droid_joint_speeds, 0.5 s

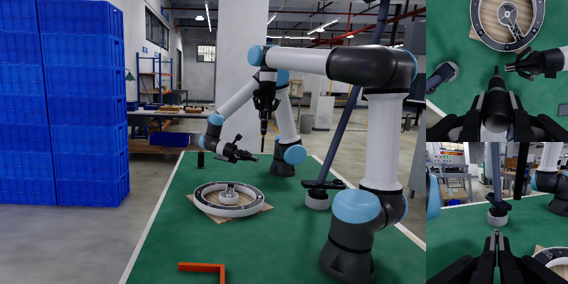R joints 4 18 115 54 60 4, 277 -148 162, -88 45 -17, 45 89 4, 2. L joints 57 6 78 84 90 -73, 243 -103 386, 1 -1 -100, 77 -64 1, 29. Camera 462 1150 542, 1 -97 -23, -100 -2 3

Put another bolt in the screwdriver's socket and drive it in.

[0.09, 0.09, 0.02, -0.22, -0.17, -0.10, 1.00, 0.03, 0.01, 0.02, 0.03, 0.00, 0.03, 1.00]
